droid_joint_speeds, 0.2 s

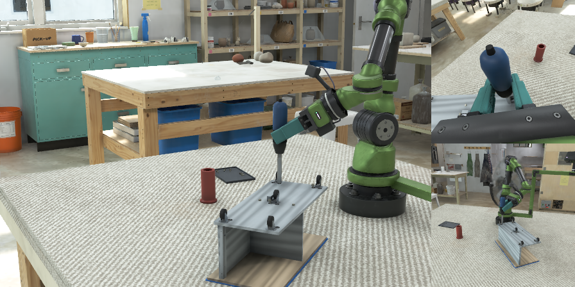R joints 9 -8 48 134 -82 77 -81, 314 34 240, 57 -63 -52, -74 -67 0, 33. Camera 1087 1149 540, -46 -85 -23, -88 48 -2

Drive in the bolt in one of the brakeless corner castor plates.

[0.00, 0.01, 0.01, 0.00, -0.01, 0.01, 0.02, 0.76]
